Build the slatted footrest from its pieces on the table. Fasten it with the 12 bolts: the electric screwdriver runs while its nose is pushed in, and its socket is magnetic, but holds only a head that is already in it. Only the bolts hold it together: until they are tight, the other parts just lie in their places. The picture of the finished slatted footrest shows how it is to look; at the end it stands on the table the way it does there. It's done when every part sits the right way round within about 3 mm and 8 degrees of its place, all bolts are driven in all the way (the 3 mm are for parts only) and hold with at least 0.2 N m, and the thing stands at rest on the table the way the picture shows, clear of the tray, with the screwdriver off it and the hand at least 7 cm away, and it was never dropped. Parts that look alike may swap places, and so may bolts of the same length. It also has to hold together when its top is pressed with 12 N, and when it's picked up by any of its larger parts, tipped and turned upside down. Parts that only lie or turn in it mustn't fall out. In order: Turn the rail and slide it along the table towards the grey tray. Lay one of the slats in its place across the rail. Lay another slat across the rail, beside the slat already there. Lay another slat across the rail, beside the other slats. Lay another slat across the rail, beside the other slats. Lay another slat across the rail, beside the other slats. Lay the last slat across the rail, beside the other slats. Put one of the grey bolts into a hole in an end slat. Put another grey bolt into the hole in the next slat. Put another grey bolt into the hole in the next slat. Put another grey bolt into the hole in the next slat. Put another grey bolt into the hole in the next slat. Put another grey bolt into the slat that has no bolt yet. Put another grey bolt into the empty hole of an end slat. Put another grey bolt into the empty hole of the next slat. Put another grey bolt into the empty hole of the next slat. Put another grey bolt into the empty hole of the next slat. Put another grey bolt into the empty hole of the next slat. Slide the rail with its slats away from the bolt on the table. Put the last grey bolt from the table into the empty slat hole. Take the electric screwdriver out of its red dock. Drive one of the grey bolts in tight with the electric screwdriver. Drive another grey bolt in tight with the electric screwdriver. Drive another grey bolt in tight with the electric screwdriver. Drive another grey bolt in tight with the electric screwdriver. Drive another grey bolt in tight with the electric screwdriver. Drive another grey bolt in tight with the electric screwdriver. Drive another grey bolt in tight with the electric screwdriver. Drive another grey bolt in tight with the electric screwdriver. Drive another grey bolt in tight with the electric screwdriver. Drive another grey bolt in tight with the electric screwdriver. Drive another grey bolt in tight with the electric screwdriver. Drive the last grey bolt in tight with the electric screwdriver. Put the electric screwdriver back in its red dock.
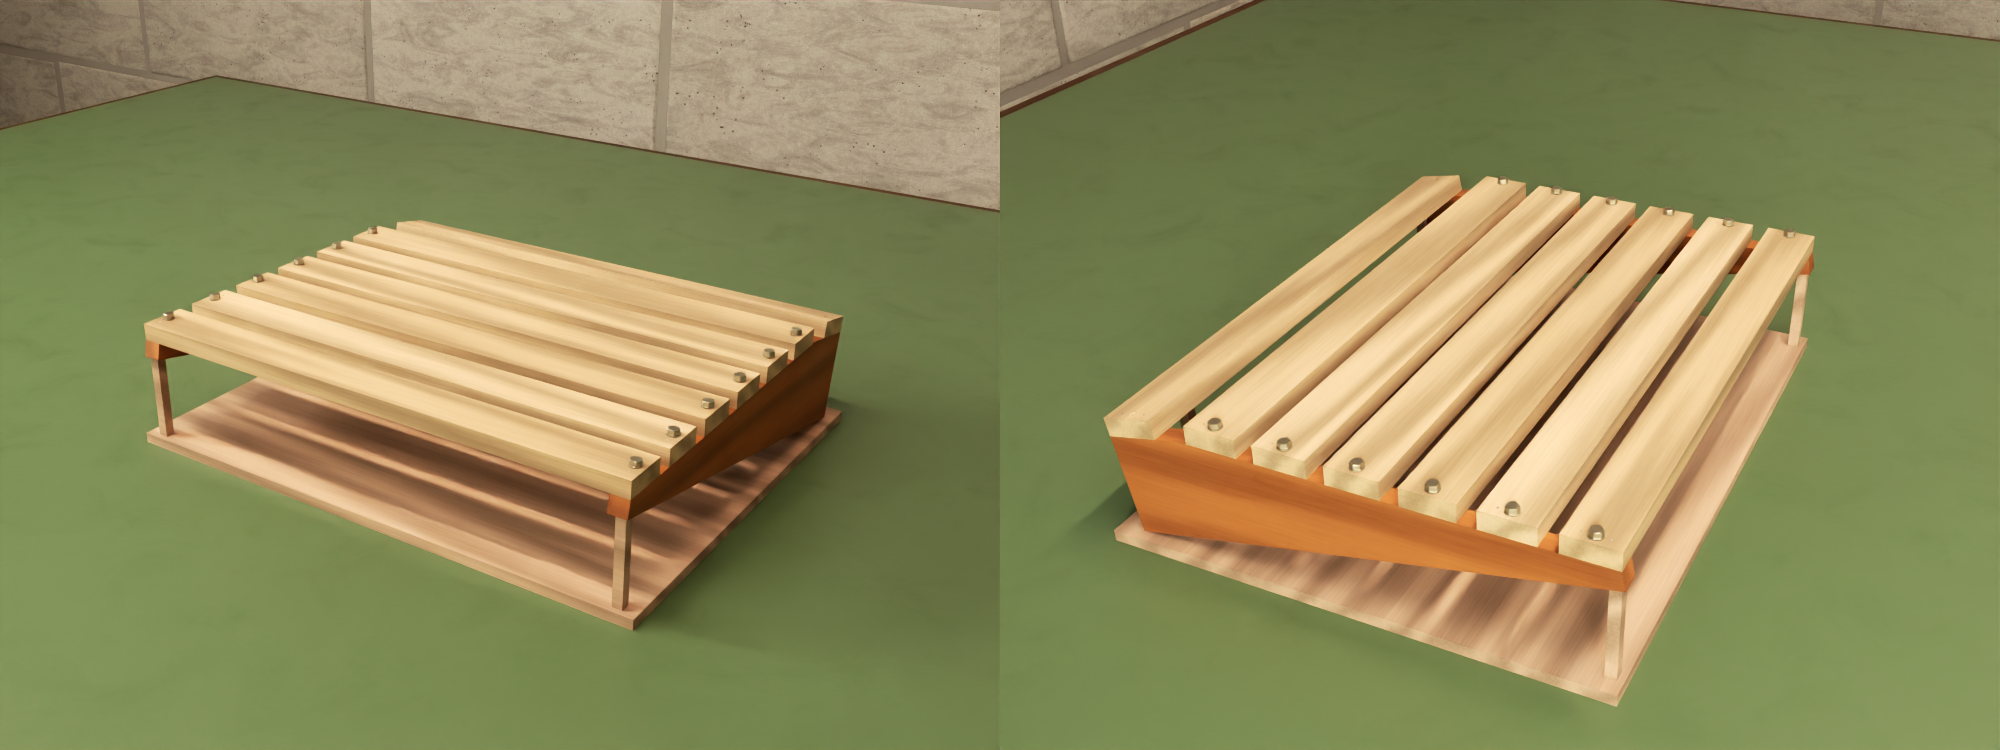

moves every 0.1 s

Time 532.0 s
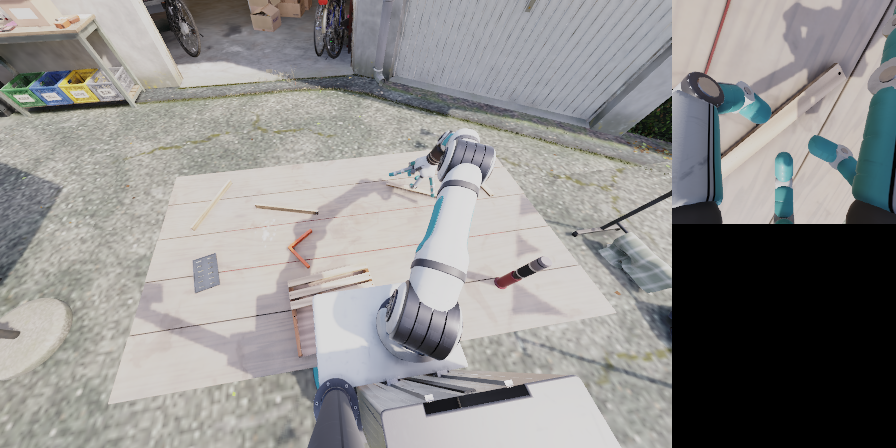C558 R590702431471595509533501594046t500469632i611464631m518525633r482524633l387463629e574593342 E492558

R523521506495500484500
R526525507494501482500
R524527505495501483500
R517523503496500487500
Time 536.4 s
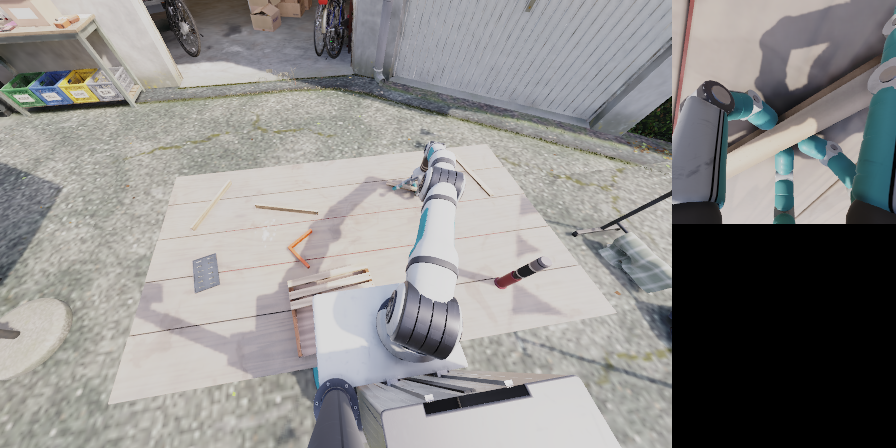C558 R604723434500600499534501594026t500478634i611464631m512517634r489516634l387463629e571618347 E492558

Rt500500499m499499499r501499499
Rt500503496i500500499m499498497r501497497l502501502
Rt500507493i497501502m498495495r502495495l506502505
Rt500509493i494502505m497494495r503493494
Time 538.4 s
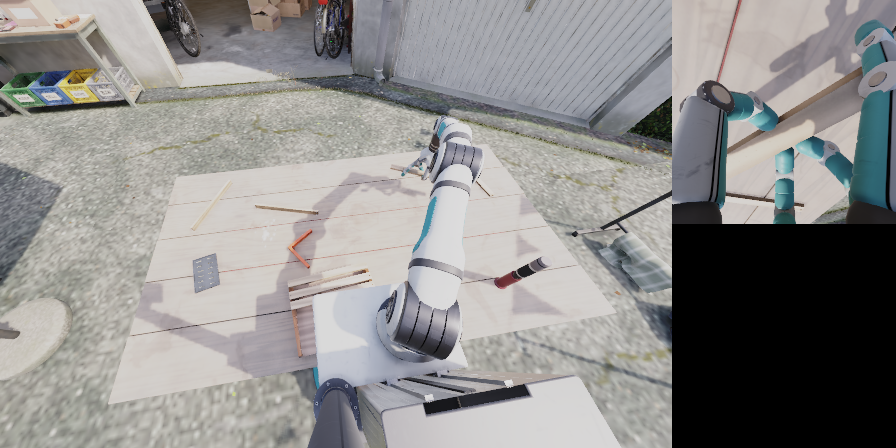C558 R603694434500600500534501594023t500478633i590471645m511515632r490515632l411471645e570596344 E492558

hold
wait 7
Rm499493497r501492496
hold
hold
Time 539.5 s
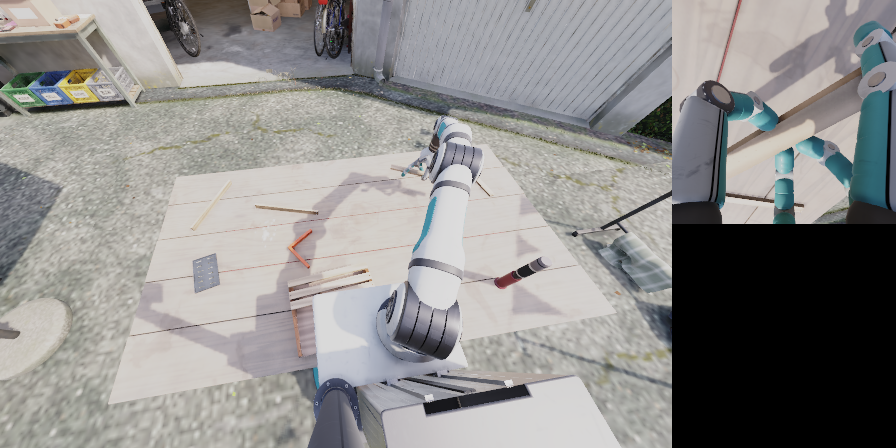C558 R603695434500600499534501594024t500478633i590471645m511515633r489515632l411471645e570596344 E492558

hold
hold
Rm500493496
Rr500492496
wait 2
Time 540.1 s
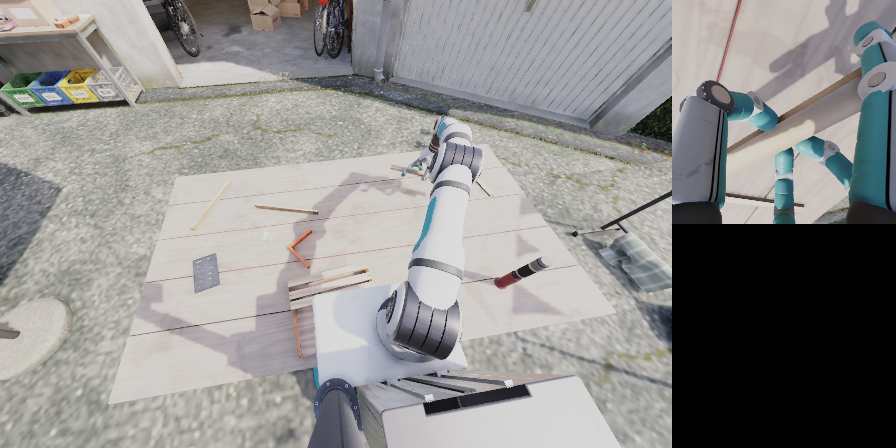C558 R603695434500600499534501594024t500478633i590471645m511515632r489515633l411471645e570596344 E492558

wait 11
Rt500509493
Rm501493497 B494500500
B481499500
B465498500
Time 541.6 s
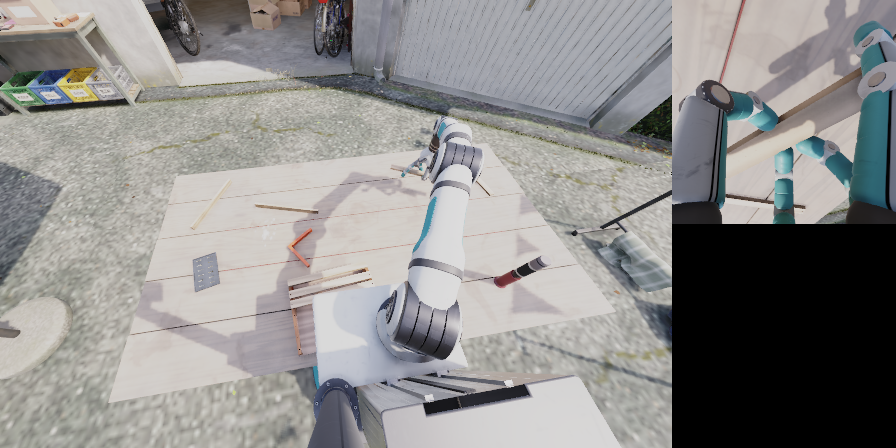C559 R603695433500600499534501594024t500478632i590471645m511515632r489515632l411471645e571596342 E492558

B452498500
Rr500492496 B444498500
B443498500
B448498500
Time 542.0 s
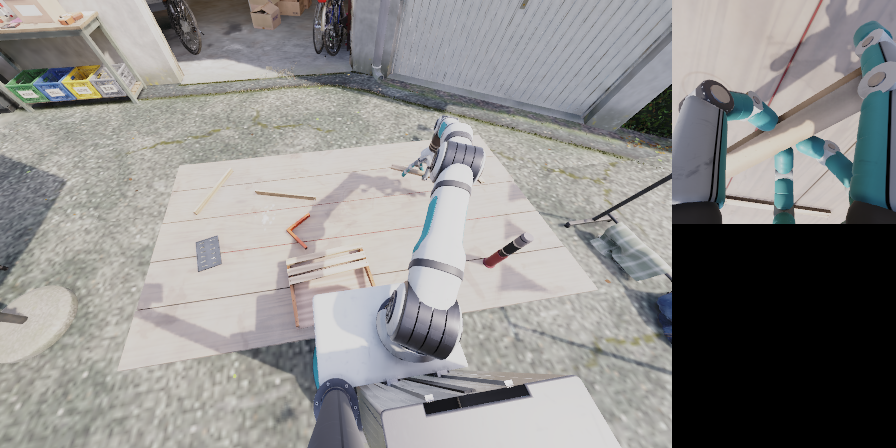C558 R603694434500600500534501594024t500478632i590471645m511515632r489515632l411471645e570596345 E492558

B458498500
R499500501 B471498500
B486500500
B495504500
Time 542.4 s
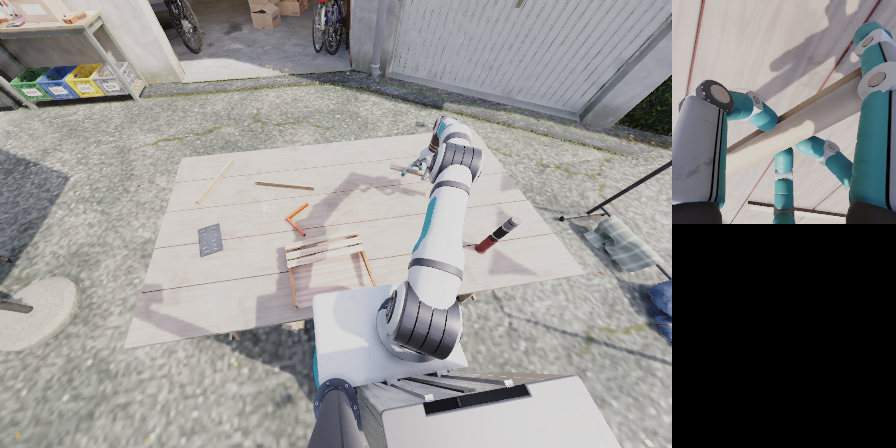C558 R603694435499600500534500594024t500478632i590471645m511515632r489515632l411471645e570597346 E492558

B495510500
B488518500
B482526500
B476533500
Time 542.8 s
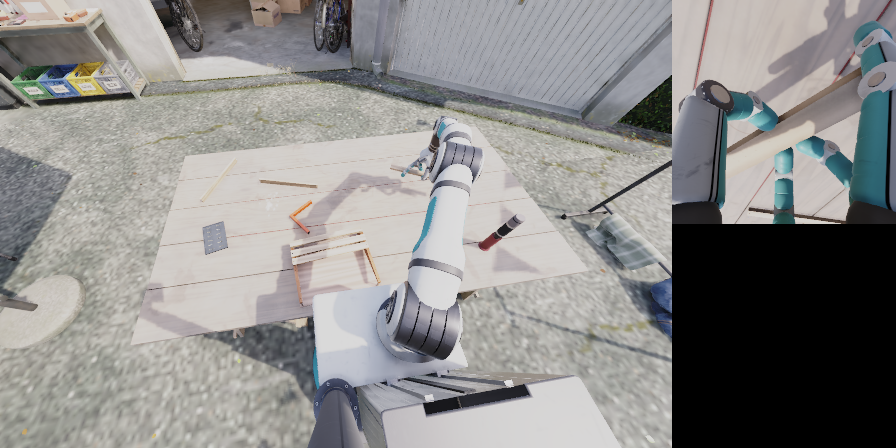C558 R603695433499600499534501594024t500478632i590471645m511515632r489515632l411471645e569595343 E492558

B472539500
B469544500
B467548500
B465551500
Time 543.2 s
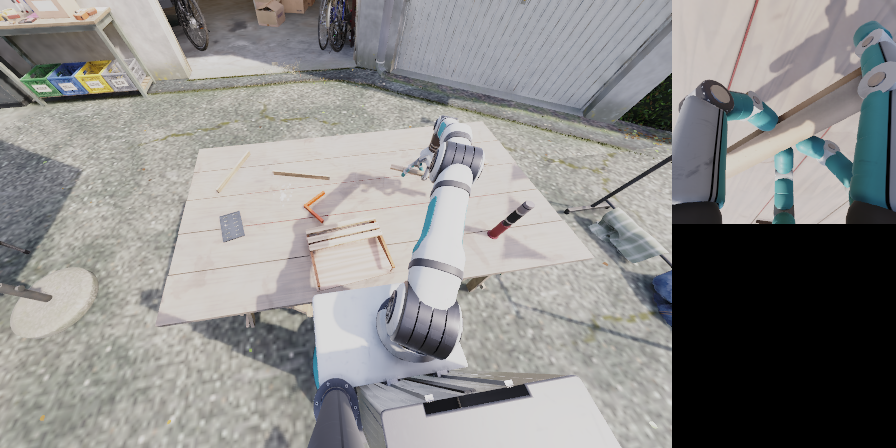C558 R603695434499600499534501594024t500478632i590471645m511515632r489515632l411471645e570596344 E492558

Rr499492496 B464553500
B463553500
B464552501
B465550501
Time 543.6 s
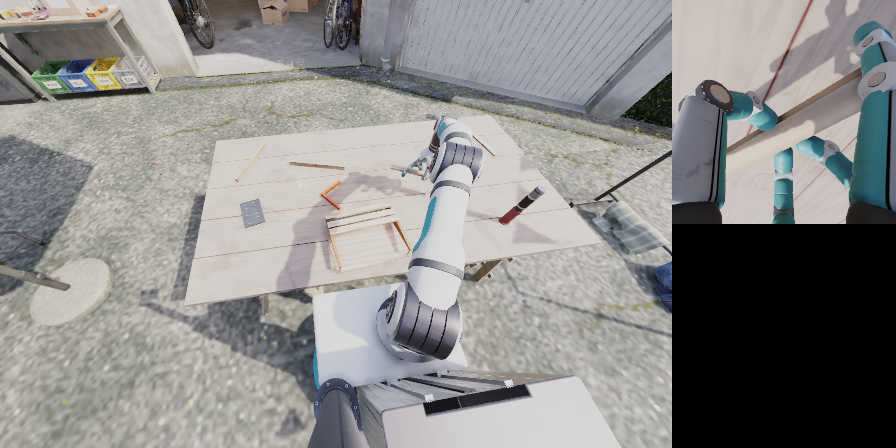C558 R603694434500600499534501594024t500478632i590471645m511515632r489515632l411471645e570596345 E492558

B468546500
B471542500
B475536500
B480529500
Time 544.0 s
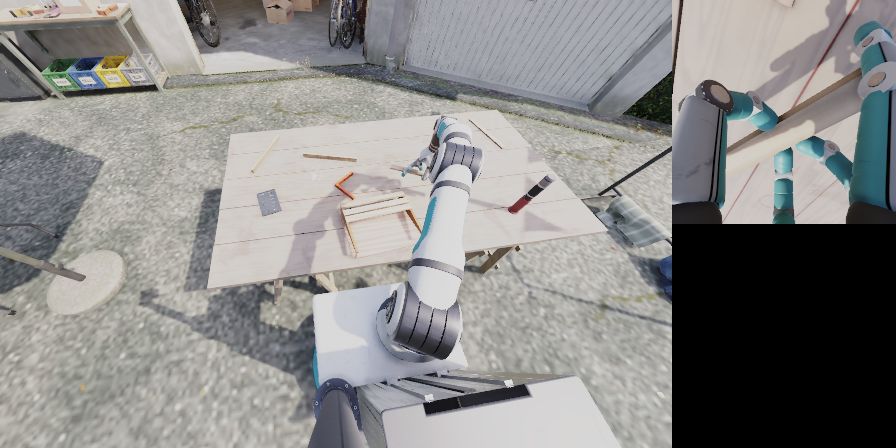C558 R604694434500600499534501594024t500478632i590471645m511515632r489515632l411471645e571596345 E492558

B485522500
B490514500
B495506500
hold
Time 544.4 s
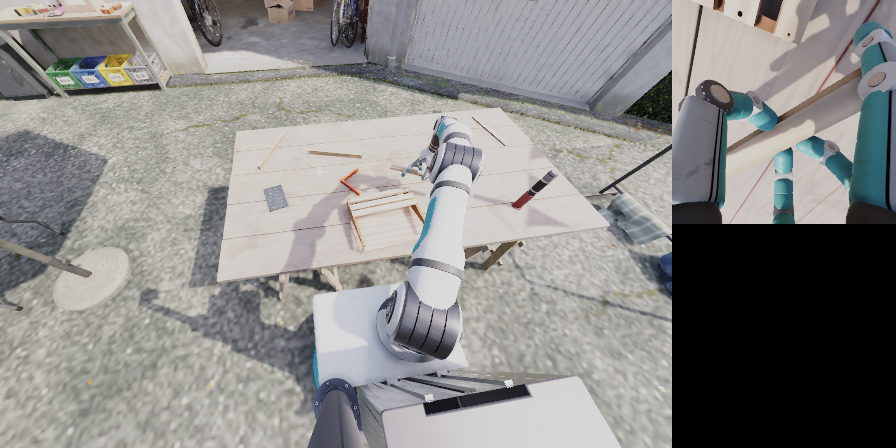C558 R604694434500600499534501594024t500478632i590471645m511515632r489515632l411471645e571596345 E492558

hold
hold
hold
hold
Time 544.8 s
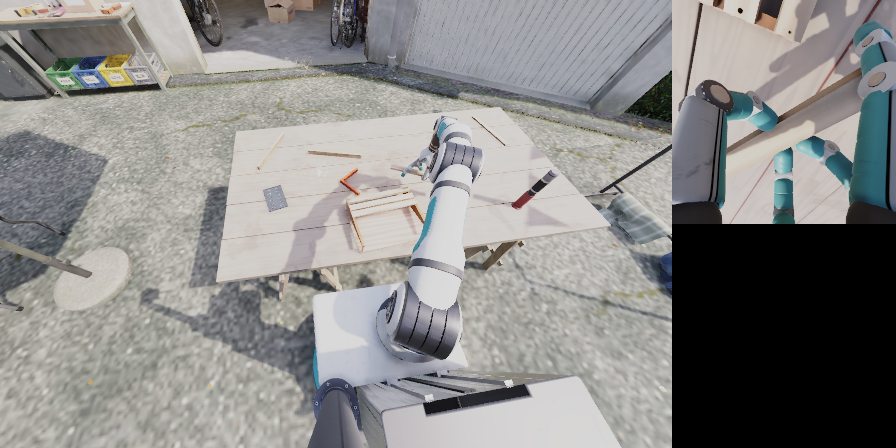C558 R603695434500600499534501594024t500478632i590471645m511515632r489515632l411471645e570596344 E492558

hold
hold
Rm502493498
hold
hold
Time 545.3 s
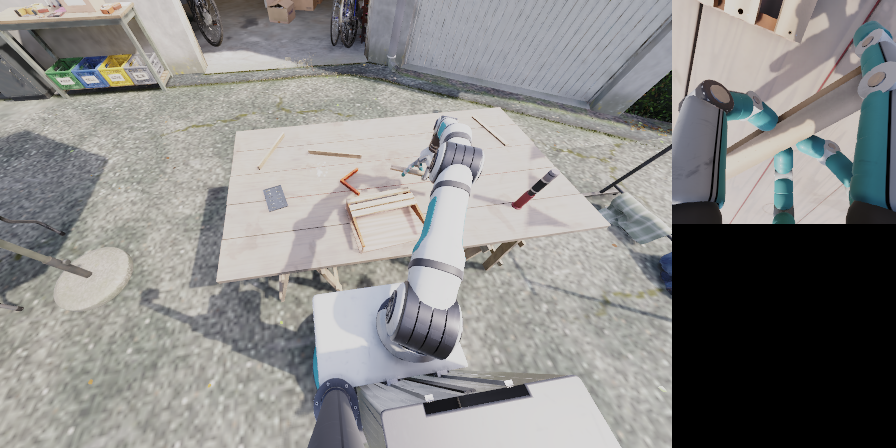C558 R603695434500600499534501594024t500478632i590471645m511515633r489515632l411471645e570596344 E492558

Rm501493497
hold
hold
hold
hold
hold
hold
hold
hold
hold
hold
hold
hold
hold
Rr499492497
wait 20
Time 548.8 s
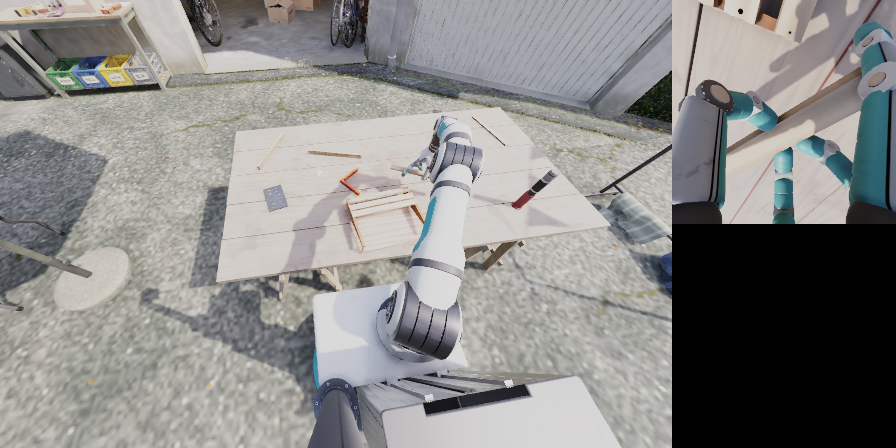C558 R603695434500600499534501594024t500478632i590471645m511515633r489515633l411471645e570596344 E492558

R499498496500503500500
R499497493501508500500
R498496487502516501500r500492496
R497495480502524501500
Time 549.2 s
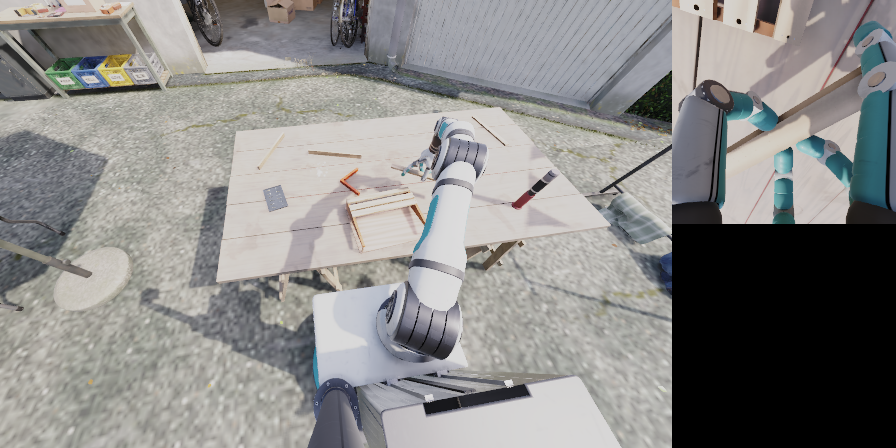C558 R603694431499600501545500589024t500478632i590471645m511515633r489515633l411471645e570591343 E492558

R497493474503532502500
R496492471504539502500
R494492468503543503500
R493492465503544504500
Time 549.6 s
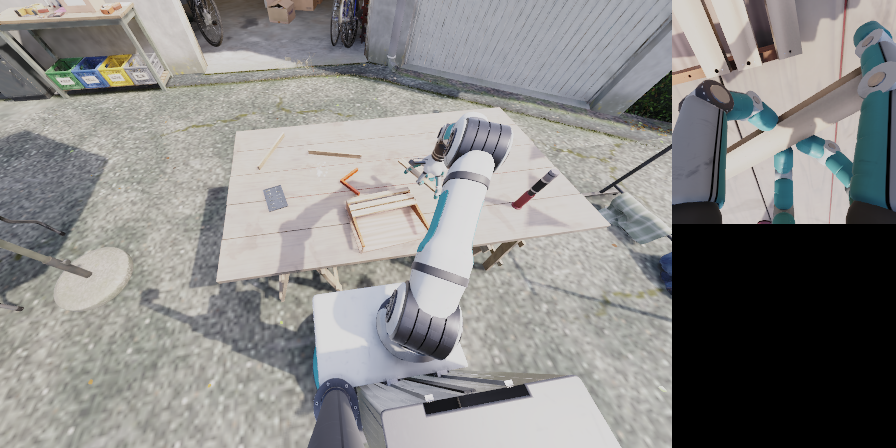C558 R601692420498600506585498553024t500478632i590471645m511515633r489515633l411471645e569575336 E492558

R494492464503544505500
R495493464503544506500
R495493465503544506500
R494493464502544507500
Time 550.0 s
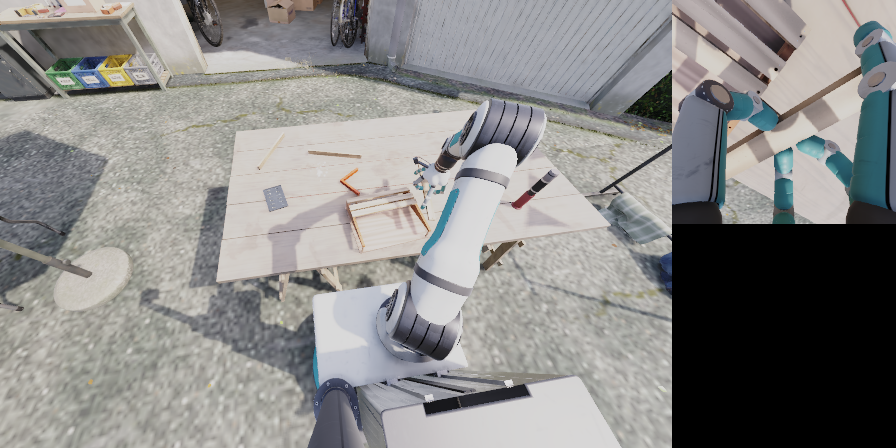C558 R598689406497599513599504491024t500478632i590471645m511515633r489515633l411471645e568561326 E492558

R494492464502543508500
R494492464502543509500
R494492465502543509500t500509494m500493496
R495492465502543509500
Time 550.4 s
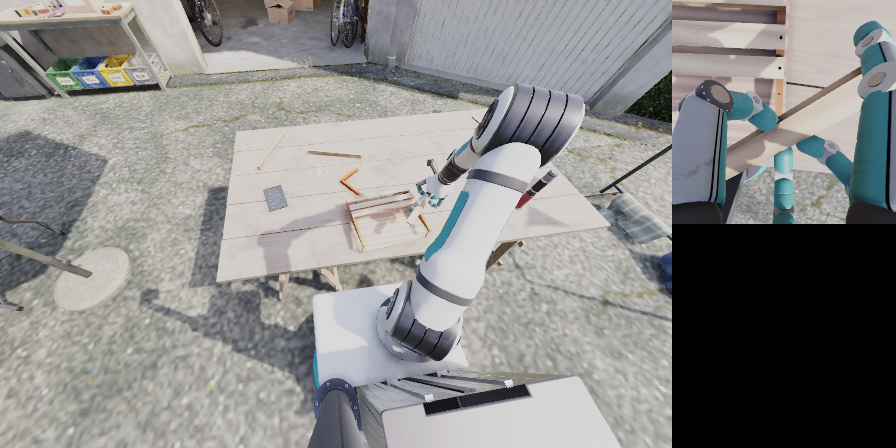C558 R596686391496598519573516434024t500478632i590471645m511515633r489515633l411471645e567551316 E492558

R495493468501539509500
R496493472501534509500
R496495478501526507500
R497496485501517504500m501493497
